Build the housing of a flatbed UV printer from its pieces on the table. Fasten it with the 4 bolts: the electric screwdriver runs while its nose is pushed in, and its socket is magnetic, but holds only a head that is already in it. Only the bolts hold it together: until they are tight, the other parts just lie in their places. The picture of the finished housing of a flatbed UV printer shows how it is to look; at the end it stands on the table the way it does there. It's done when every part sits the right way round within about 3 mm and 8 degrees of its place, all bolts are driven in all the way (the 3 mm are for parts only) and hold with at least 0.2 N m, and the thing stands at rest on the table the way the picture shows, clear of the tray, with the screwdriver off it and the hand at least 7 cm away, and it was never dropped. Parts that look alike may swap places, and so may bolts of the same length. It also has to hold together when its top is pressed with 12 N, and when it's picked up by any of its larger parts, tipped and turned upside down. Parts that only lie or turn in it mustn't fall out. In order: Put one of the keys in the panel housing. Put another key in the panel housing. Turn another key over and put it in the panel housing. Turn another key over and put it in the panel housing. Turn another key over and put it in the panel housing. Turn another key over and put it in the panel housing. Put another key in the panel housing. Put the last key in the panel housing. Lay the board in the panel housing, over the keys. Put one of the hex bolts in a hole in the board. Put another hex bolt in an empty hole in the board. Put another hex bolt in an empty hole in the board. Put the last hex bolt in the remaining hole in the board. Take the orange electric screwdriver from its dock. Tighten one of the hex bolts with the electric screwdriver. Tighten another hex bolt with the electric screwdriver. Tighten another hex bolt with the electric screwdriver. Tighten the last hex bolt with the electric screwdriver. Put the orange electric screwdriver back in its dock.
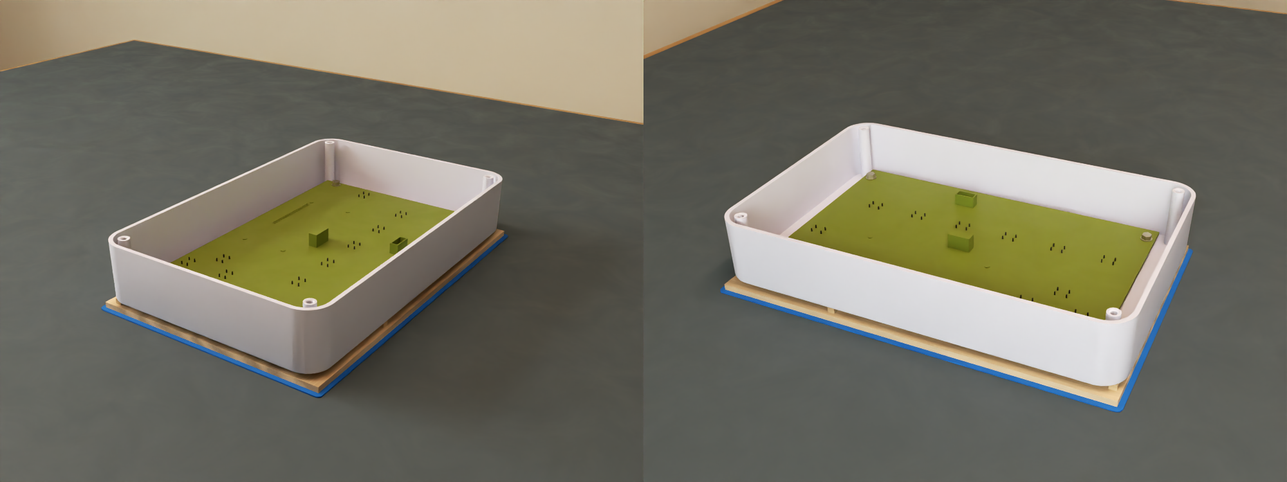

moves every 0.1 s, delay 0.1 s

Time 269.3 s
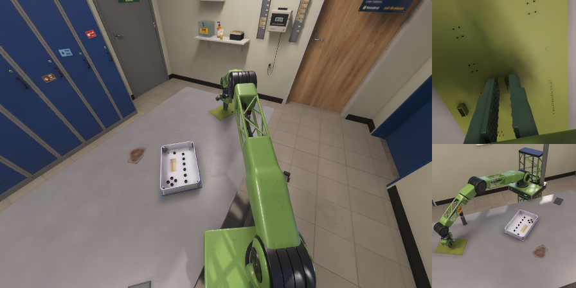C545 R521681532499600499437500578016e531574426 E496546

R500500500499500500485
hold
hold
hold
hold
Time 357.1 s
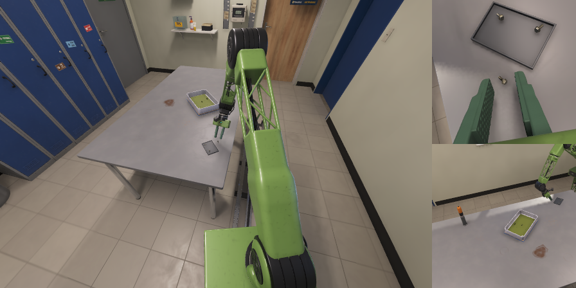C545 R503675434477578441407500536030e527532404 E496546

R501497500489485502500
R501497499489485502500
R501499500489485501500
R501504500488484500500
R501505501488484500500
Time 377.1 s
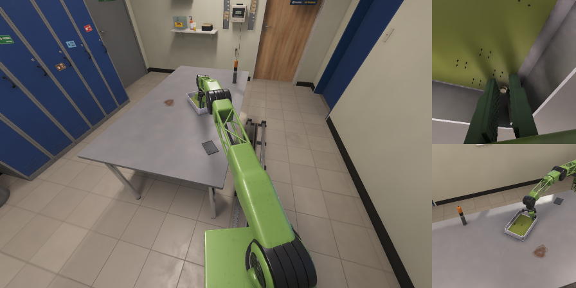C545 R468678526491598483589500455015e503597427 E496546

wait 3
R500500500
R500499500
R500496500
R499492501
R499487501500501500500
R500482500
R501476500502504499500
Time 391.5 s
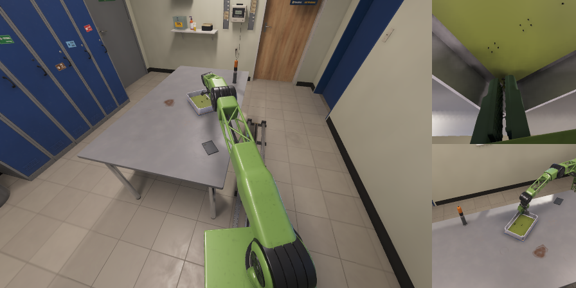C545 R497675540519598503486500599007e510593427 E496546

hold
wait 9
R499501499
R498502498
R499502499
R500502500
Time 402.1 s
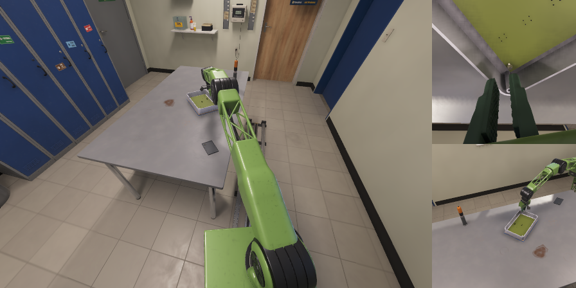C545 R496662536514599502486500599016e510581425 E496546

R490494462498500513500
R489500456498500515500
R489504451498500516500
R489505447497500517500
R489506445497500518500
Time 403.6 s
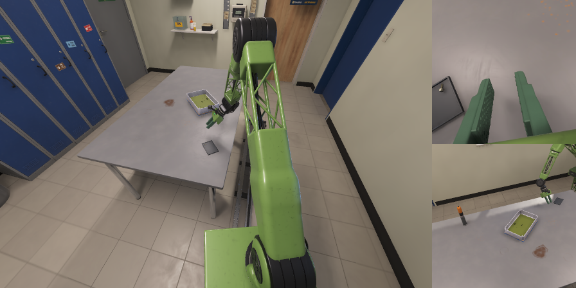C545 R482666458433574493488499599030e531524399 E496546

R499505447497500519500
R500507451497499518500
R500512455497499516500
R500512467498499513500
R500507480499499508500
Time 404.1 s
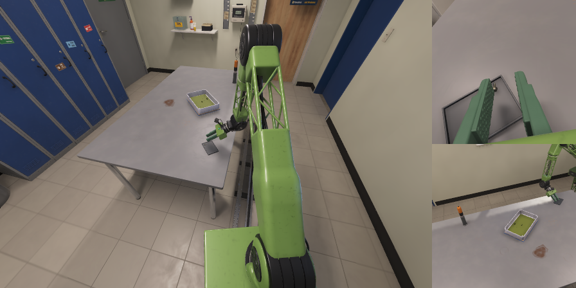C545 R482671430413548490488499599030e538528402 E496546

R500502491
R500501497
R500501500500500501500
hold
hold
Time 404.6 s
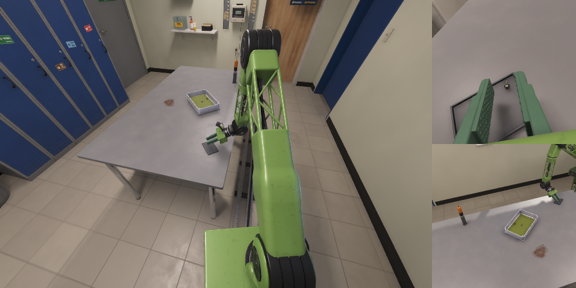C545 R482672426410543490488498599030e540532405 E496546

hold
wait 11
R500500500500500500486
R497502499
R494505499499499500500
R489508498499498500500
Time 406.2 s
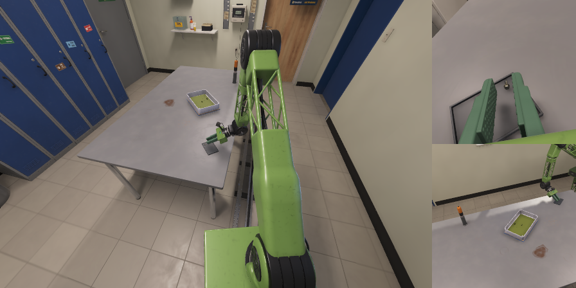C545 R482672426410543490488498599015e539533406 E496546

R488509498
R491508498500499500500
R497506500
R500505500
R501504500
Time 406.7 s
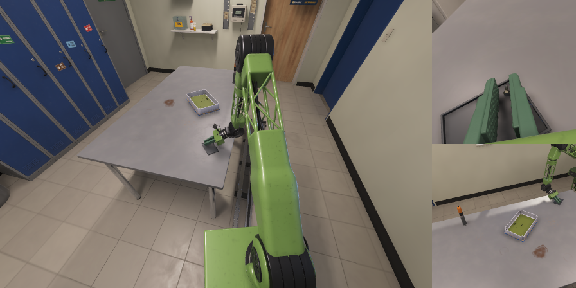C545 R477676425411543487486499599016e535536408 E496546

R501504500
R501503500
R500503500
R500502500
hold
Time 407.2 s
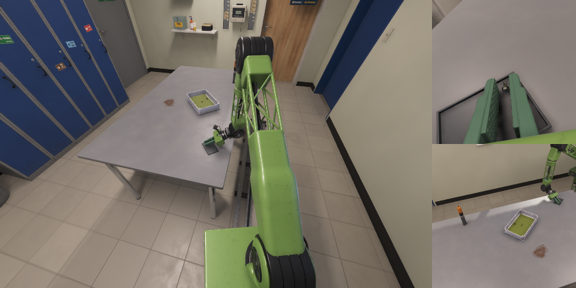C545 R478678425411543487486499599016e536538409 E496546

R500501500500500500484
hold
hold
hold
hold
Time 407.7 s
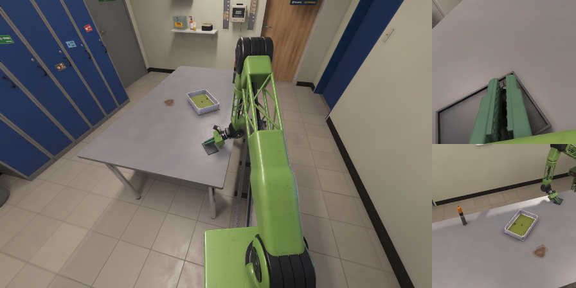C545 R478678425410543487486499599008e536538409 E496546

hold
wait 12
R500498500
R500494500
R500485500
R500474500
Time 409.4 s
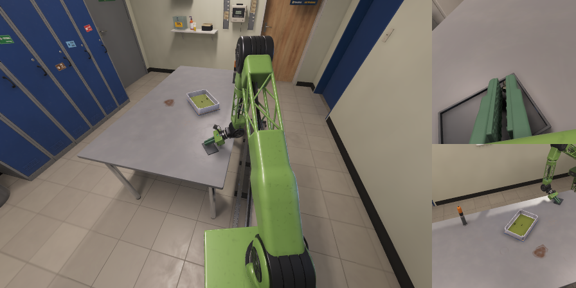C545 R478677425410543487486499599008e536537408 E496546

R499466500
R499463500
R499467500
R500478500
R500489500
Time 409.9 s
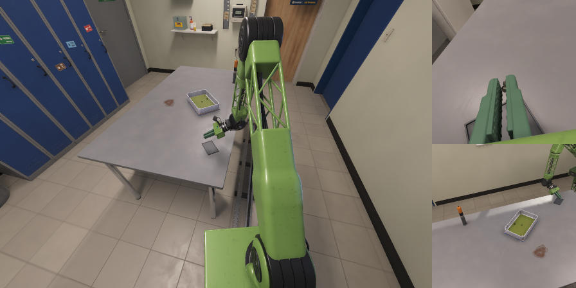C545 R477660425411543488486499599008e536523399 E496546

hold
R500499500
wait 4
B501499500
B504498501
B510497503
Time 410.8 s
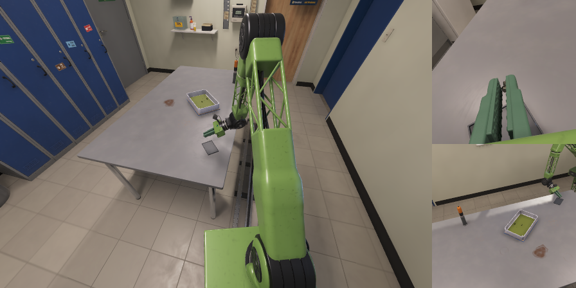C545 R477658425410543487486499599008e536521397 E496546

B517495505
B524492507
B531490509
B537488510
B542486512
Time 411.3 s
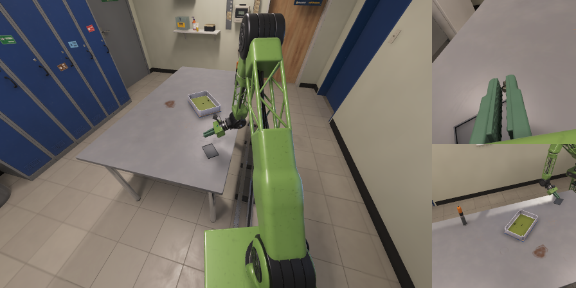C545 R477658425410543487486499599008e536521397 E496546

B546484513
B551482515
B555479516
B559477517
B562476518
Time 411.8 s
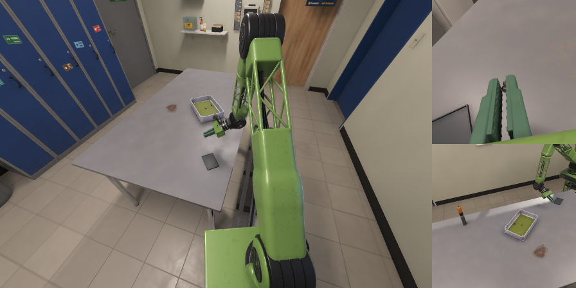C545 R477658425411543487486499599008e536521397 E496546

B565474519
B566472520
B567470520
B567469520
B567468520
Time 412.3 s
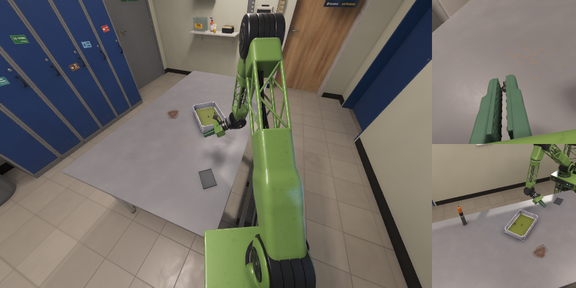C545 R477658425410543487486499599008e536521397 E496546

B566467520
B564466519
B561467519
B559468518
B556468517
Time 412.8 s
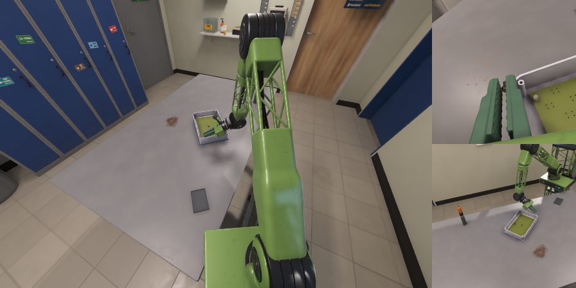C545 R477658425410543487486499599008e536521397 E496546

B552469516
B547471515
B543473514
B538476512
B533478511
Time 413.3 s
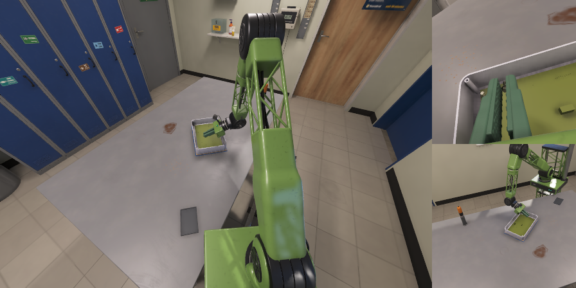C545 R477658425410543487486499599008e536521397 E496546

B527482509
B522485507
B516489506
B511493504
B505496502
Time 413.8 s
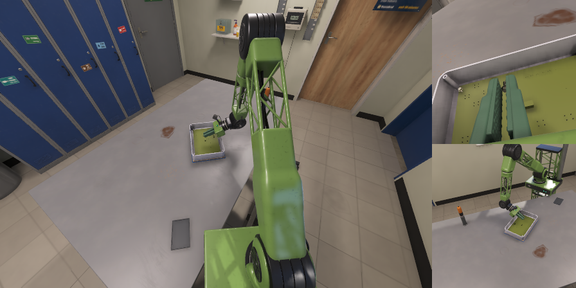C545 R477658425410543487486499599008e536521397 E496546

hold
hold
hold
hold
hold
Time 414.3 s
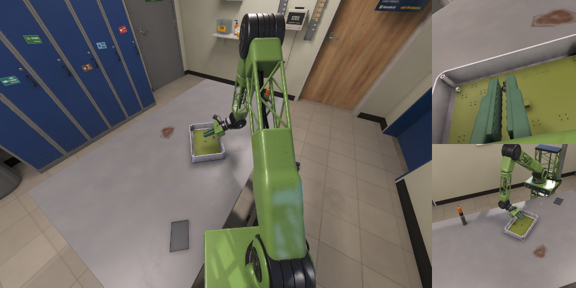C545 R477658425410543487486499599008e536521397 E496546

hold
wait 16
R500501502500500498500
R501502505501499495500
R502504509502497490500
R504506513502496486500
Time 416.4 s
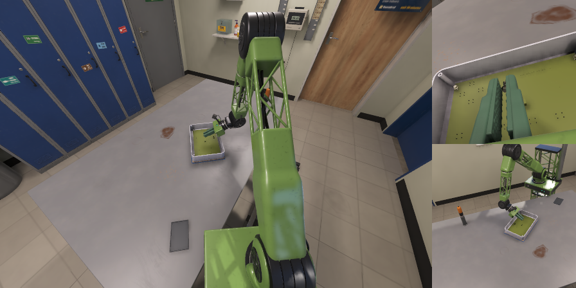C545 R478659427413547487485499599008e536521396 E496546

R505507516503495484500
R506507517504495483500
R506507518504495482500
R507507518505495481500
R507507519505495482500
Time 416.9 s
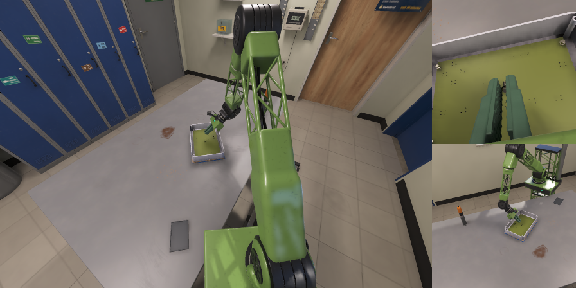C545 R480662435432571483475500597008e531516392 E496546

R507506518505495482500
R508507518506495482500
R508506517506495482500
R508506517506495483500
R508506518507495483500
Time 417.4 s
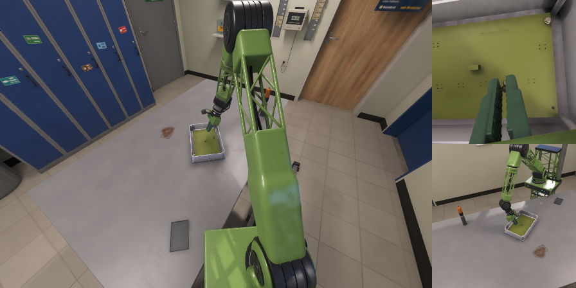C545 R484666444460590485466500594008e523514389 E496546

R508506517507495483500
R508507518507495483500
R508511518507495483500
R509513519508495483500
R510512518508494483500
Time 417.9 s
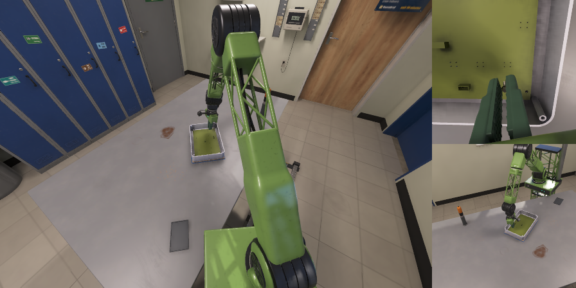C545 R489670454490599495458500591008e514516389 E496546

R510510517508495484500
R509508515508495485500
R507506512507496488500
R505503508504498492500
R503501504502499496500
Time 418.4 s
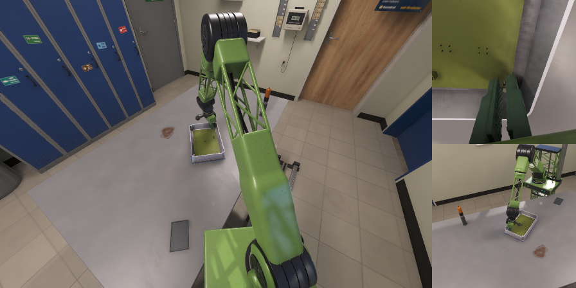C545 R493675462514599508450500587008e506521390 E496546

hold
hold
hold
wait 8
R500501500
R500503499
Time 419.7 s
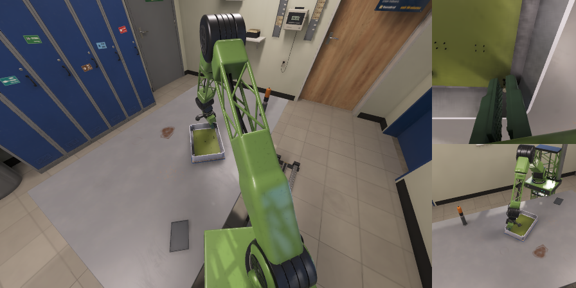C545 R494675463517598509450500586008e505521390 E496546

R500504499
hold
R500501500
hold
hold
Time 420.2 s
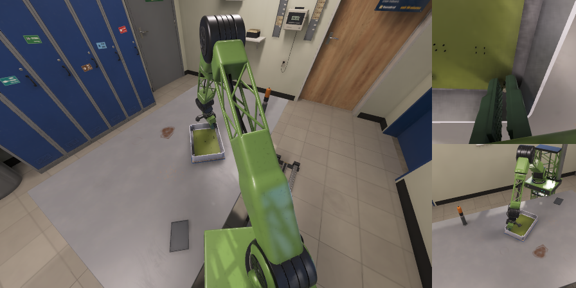C545 R494676463517598509450500586008e504522391 E496546

hold
R500500501
hold
R500501500
R499501499
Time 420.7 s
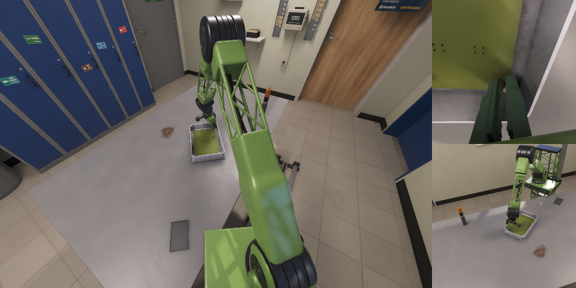C545 R494676463517598509450500586008e504522391 E496546

R499501499
R500501500
R501502500
R500503500
hold
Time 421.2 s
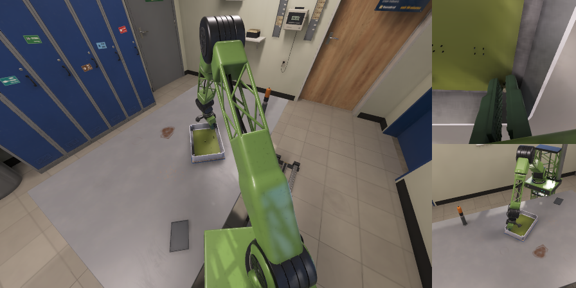C545 R494677463517598509450500586008e504522391 E496546

R500501500
R501501500
hold
R500501500
hold
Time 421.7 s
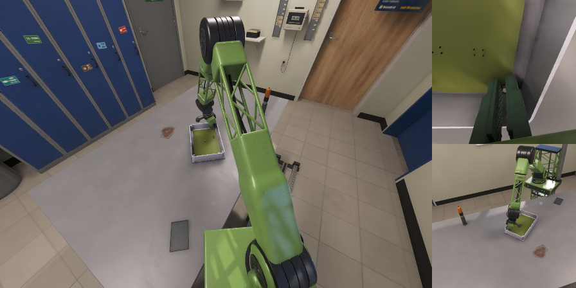C545 R494678463517598509450500586008e504523392 E496546

hold
hold
hold
hold
hold
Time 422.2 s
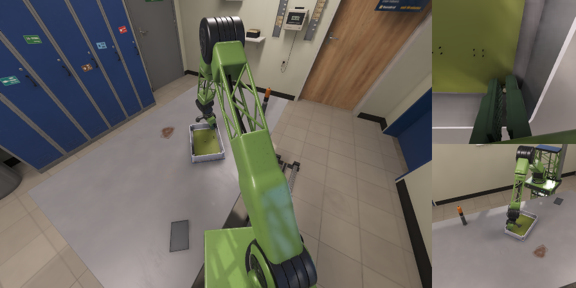C545 R494678463517598509450500586008e504523392 E496546

hold
hold
hold
hold
hold
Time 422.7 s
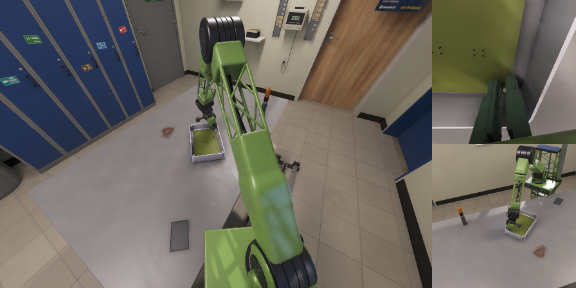C545 R494678463517598509450500586008e504523392 E496546

R500500500500500500514
R500500500500500500507
hold
hold
hold
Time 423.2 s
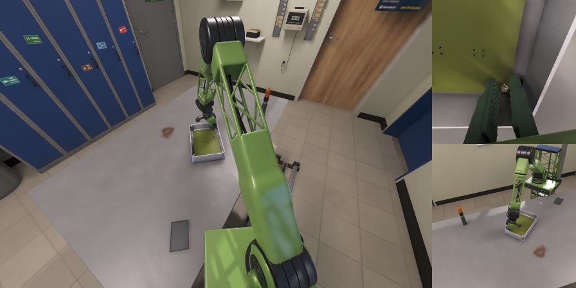C545 R494678463517598509450500586016e504523392 E496546

hold
hold
hold
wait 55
R500499500
R500497499
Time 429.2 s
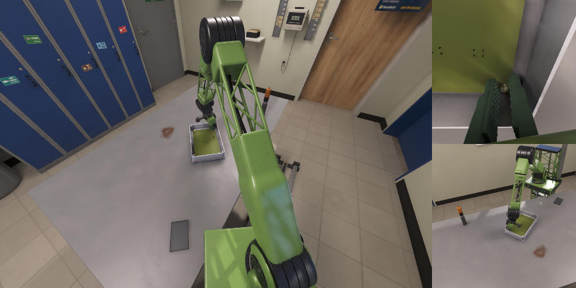C545 R494678463517598509450500586015e504523392 E496546

R500493499
R500489500
R501479501
R502467501
R505456504500499500500
